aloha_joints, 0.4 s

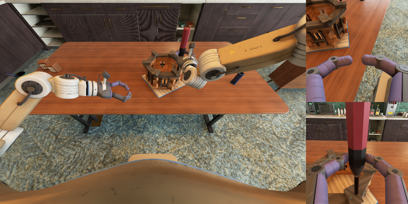R joints 107 16 -128 102 -29 -74 -113, 616 -153 304, 99 1 -13, 0 -100 -2, 23, tips 0 -20 146, 0 19 146. L joints 37 44 -31 117 -60 -7 156, 422 113 216, 35 -79 -50, -91 -41 0, 15, tips 0 16 130, 0 -15 130. Torso joints 498. Base. Head 0 55. Camera 93 2 596, 57 0 -82, 0 -100 0
[0.650, 0.773, -0.536, 2.043, -1.041, -0.127, 2.718, 0.12, 0.000, 0.016, 0.130, 0.000, -0.015, 0.130, 1.860, 0.274, -2.242, 1.778, -0.514, -1.284, -1.973, 0.18, 0.000, -0.020, 0.146, 0.000, 0.019, 0.146, 0.498, 0.000, 0.000, 0.000, 0.000, 0.961]

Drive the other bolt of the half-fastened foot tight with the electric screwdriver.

[0.652, 0.773, -0.536, 2.043, -1.042, -0.128, 2.719, 0.12, 0.000, 0.016, 0.130, 0.000, -0.015, 0.130, 1.853, 0.269, -2.250, 1.773, -0.510, -1.281, -1.970, 0.06, 0.000, 0.006, 0.134, 0.000, -0.019, 0.124, 0.498, 0.000, 0.000, 0.000, 0.001, 0.961]
